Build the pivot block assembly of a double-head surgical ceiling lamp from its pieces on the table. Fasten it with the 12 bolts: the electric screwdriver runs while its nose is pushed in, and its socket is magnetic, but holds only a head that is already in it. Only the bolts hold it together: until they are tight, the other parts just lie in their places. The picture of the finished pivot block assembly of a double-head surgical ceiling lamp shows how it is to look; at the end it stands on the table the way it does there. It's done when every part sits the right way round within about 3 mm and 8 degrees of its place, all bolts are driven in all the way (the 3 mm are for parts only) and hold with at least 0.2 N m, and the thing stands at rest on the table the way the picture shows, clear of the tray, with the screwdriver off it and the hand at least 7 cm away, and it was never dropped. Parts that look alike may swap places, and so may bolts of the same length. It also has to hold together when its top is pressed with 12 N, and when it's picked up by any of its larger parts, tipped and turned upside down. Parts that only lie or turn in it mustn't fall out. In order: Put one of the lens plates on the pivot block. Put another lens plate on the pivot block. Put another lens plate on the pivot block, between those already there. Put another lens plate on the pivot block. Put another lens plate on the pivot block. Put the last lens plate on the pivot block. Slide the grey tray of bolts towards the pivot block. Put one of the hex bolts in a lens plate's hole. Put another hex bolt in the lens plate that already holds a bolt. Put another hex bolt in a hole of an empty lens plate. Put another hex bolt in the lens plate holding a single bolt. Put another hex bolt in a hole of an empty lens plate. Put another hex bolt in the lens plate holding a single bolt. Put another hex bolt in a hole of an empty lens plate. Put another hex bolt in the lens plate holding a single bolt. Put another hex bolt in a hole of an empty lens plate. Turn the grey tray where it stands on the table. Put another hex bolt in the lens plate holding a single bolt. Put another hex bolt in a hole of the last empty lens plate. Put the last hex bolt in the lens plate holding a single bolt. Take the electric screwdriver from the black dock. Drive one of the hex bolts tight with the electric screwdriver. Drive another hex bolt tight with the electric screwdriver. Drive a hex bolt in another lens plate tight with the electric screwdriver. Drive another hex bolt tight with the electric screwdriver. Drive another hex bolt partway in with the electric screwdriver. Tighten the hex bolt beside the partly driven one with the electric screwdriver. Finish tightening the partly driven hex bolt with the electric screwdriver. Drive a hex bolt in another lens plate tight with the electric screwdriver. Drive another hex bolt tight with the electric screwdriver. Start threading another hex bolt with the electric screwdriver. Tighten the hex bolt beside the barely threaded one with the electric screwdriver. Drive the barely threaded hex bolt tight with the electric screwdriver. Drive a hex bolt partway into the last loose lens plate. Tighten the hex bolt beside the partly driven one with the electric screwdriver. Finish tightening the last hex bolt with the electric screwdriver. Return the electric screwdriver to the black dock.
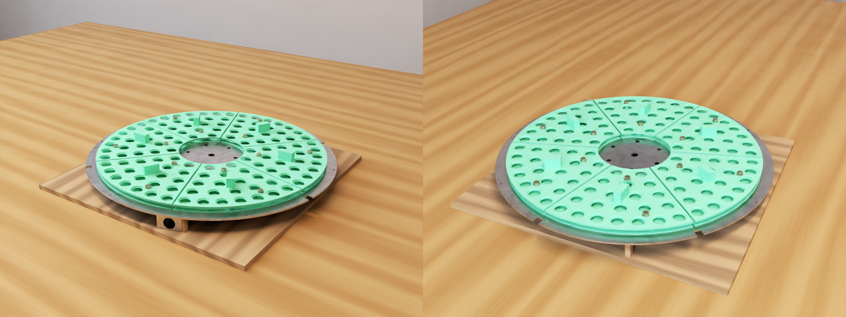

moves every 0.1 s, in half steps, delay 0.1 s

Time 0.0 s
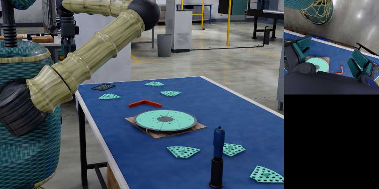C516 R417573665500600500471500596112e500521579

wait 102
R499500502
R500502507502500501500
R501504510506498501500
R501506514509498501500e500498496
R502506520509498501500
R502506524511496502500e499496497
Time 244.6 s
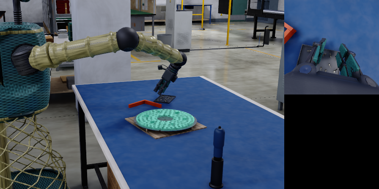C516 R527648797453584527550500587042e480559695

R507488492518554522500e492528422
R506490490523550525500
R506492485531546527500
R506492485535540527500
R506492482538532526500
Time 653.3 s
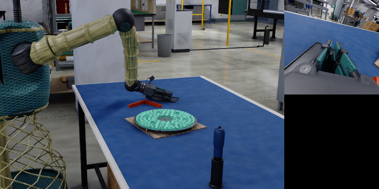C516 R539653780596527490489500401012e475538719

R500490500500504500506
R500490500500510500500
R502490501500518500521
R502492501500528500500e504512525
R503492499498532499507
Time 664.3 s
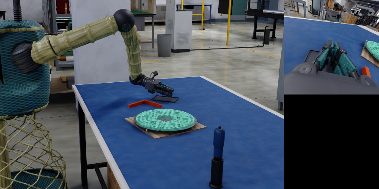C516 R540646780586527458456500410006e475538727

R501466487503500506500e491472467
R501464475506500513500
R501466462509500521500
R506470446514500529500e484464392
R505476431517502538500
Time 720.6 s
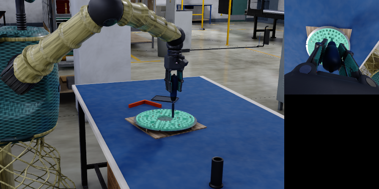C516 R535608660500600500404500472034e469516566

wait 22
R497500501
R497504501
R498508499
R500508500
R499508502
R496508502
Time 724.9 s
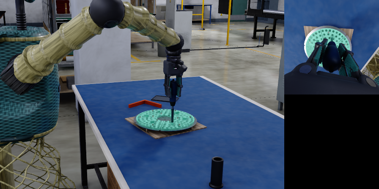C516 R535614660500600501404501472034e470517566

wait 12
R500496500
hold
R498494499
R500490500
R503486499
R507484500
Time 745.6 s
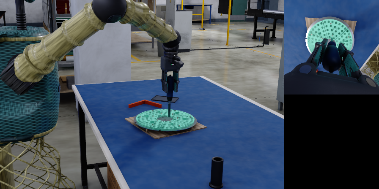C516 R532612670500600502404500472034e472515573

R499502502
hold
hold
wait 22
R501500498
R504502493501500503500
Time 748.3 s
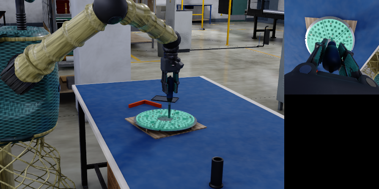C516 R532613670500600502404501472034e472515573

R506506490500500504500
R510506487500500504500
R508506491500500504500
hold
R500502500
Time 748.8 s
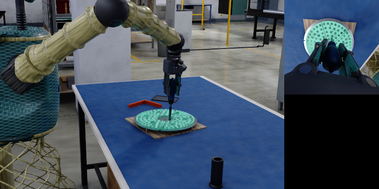C516 R534615668496600502404497472034e474517572

R500502500
hold
R502500501
R502502501
R502502501
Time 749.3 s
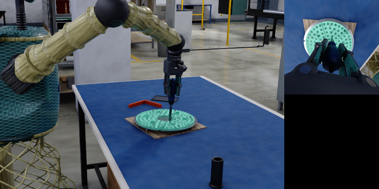C516 R534615668496600502404497472034e474518572

hold
hold
R496498500499500497500
R492496502499500495500
R490496501499500495500
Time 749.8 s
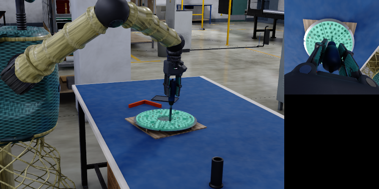C516 R534616668498600502404499472034e473517572

R492496502
R495498501499500497500
R497498501500500500500
hold
hold
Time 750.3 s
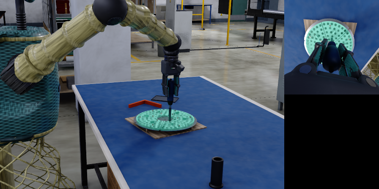C516 R533616668500600502404500472034e472516572

hold
hold
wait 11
R500500500
hold
hold
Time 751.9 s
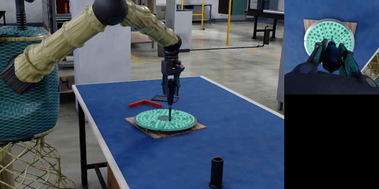C516 R533616668500600502404500472034e473516572

R497500501
R497502501
R496502502
hold
R499506502
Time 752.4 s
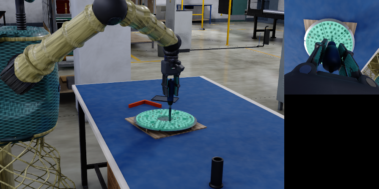C516 R532616668500600501404501472034e472516572

R500508500
R501508498
hold
hold
R497506501e504508498
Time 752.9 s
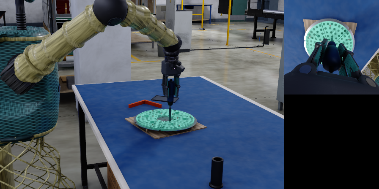C516 R533616668500600502404500472034e473516572

hold
R500506500
hold
R499506502
hold
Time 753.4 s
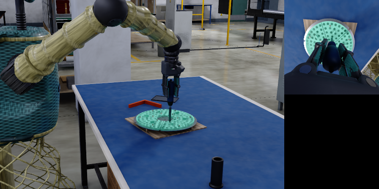C516 R533616668500600502404500472034e473517571

hold
R500506500
hold
hold
hold
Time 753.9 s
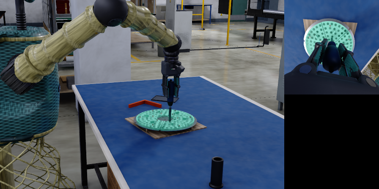C516 R533617668500600502404500472034e473517571

hold
hold
hold
R500506500
hold
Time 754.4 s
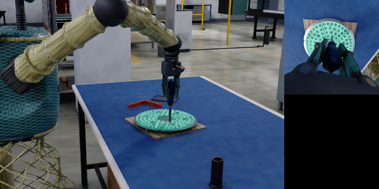C516 R533617668500600502404500472034e473517571

R499506502
hold
hold
hold
R498506499
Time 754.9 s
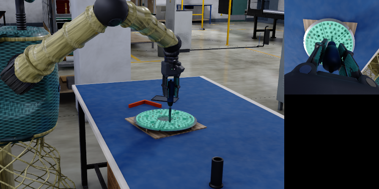C516 R533617668500600501404500472034e473517572

hold
hold
R500506500
hold
hold
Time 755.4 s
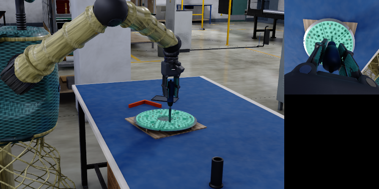C516 R533617668500600502404500472034e473517571

R499506502
hold
hold
hold
R498506499
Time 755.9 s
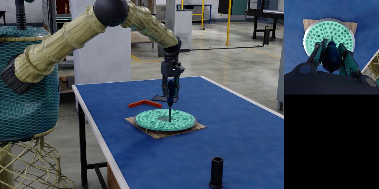C516 R533617668500600501404500472034e473517572

hold
hold
hold
hold
hold
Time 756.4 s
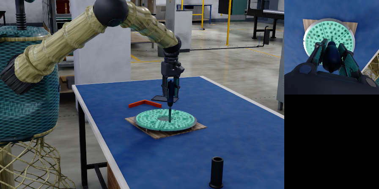C516 R532617668500600502404501472034e473517571

hold
R500506500
hold
hold
hold
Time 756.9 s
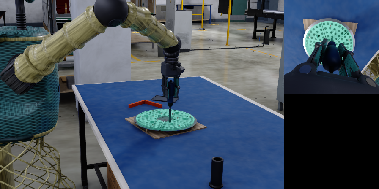C516 R533618668500600502404500471034e473517572

R497508501
hold
hold
R500506500
hold
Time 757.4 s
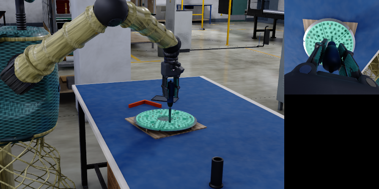C516 R532618668500600501404501472034e473517572

hold
hold
hold
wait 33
R500502500
R500498500
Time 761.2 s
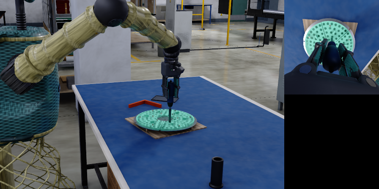C516 R533617668500600502404500472034e473517572

R500496500
R500498500
R500496500
hold
R498494499
hold
R500492500
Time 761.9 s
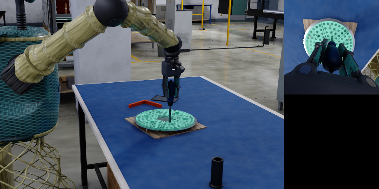C516 R533617668500600502404500472034e473517571

R501490503
hold
R499492502
hold
R498498499
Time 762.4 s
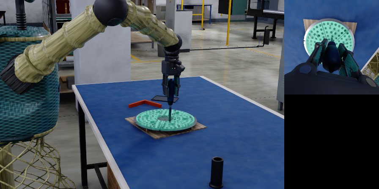C516 R533616668499600502404500472034e473516572

hold
hold
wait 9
R499496502
R499494502
R500490500
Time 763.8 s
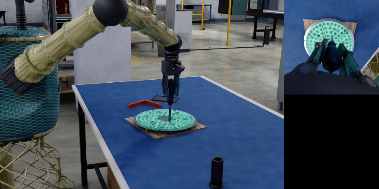C516 R533615668499600502404500472034e473516572

R498486499
R492484502
R483482506
R471480511e490490497
R461478515
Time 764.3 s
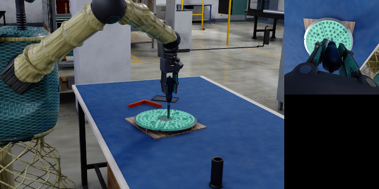C516 R529612669500600502404500472034e471514571

R456482516
R458488517
R460498516
R466502515
R476506509e500500500
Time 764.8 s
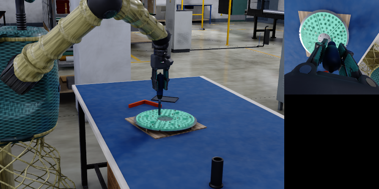C516 R519610673500600502404500472034e468510572

R485508505
R495510501
R500508500
R500504500
R500502500
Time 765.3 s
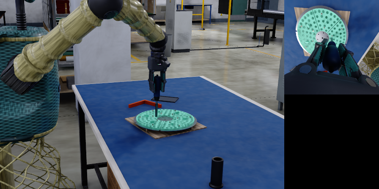C516 R517613674499600502404500472034e469511572

hold
hold
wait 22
R502500501499500502500
R507502500497500505500
R512504500494500506500
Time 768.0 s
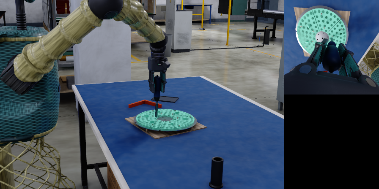C516 R517613673498600501404499472034e469511573

R512504500493500508500
R512504500495500509500
R510504499495500509500
R507504500
R502504501
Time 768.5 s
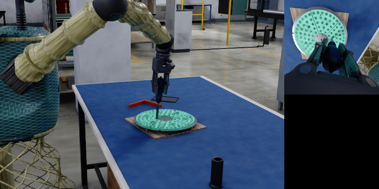C516 R521615673491600496404490472034e473513577

R499502502
R500500500
R502502501
hold
R501500503
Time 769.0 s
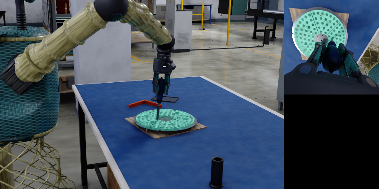C516 R521615673491600496404491472034e473513577

hold
R502500501
R502500501
hold
R501500503
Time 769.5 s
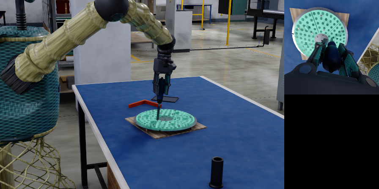C516 R521615673491600496404490472034e473513578

R496500500502500497500
R490500497504500493500
R486500492505500491500e486502471
R486500492507500492500
R486500492506500494500
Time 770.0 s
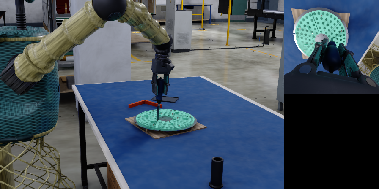C516 R520615672497600499404496472034e471513573

R488500493503500495500
R490500497
hold
R500500500499500502500
hold
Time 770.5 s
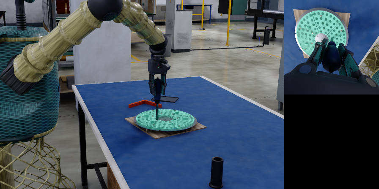C516 R518615671500600501404501472034e469512570

R500500500500500500500
hold
hold
hold
hold
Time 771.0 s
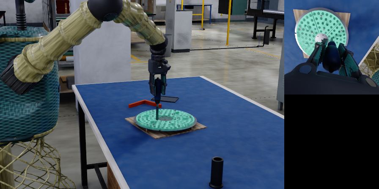C516 R518615671500600502404501472034e469512570

hold
hold
hold
hold
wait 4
R500502500
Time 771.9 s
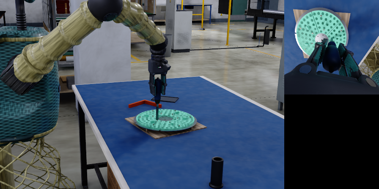C516 R518615671500600502404501472034e469512570

hold
hold
R498502499
hold
hold
